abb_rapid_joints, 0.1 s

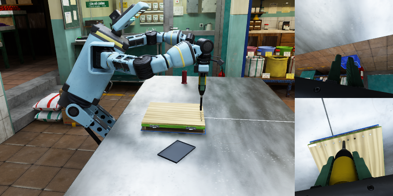R joints 116 56 -64 65 -102 109 22, 579 -504 191, 0 0 -100, -26 -97 0, 37. L joints 132 16 -110 42 -100 73 -112, 775 293 175, 40 34 -85, -64 77 0, 13. Torso joints 342. Base. Camera 215 -1663 563, 7 94 -34, 100 -8 -3
T_ROB_R: MoveAbsJ [116.3,55.5,-63.8,65.5,-102.4,108.9,22.2], vmax, fine, tool0;
T_ROB_R: g_MoveTo 37.1;
T_ROB_L: MoveAbsJ [131.9,16.4,-110.2,42.4,-99.9,72.6,-111.7], vmax, fine, tool0;
T_ROB_L: g_MoveTo 13.0;
Set_torso [342.4];
Set_base [0.0,0.0,0.0];

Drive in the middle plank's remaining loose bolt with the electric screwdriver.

T_ROB_R: MoveAbsJ [116.4,56.4,-63.7,64.1,-102.7,108.6,20.0], vmax, fine, tool0;
T_ROB_R: g_MoveTo 0.3;
T_ROB_L: MoveAbsJ [131.9,16.5,-110.2,42.5,-99.9,72.5,-111.7], vmax, fine, tool0;
Set_base [0.0,0.1,0.0];
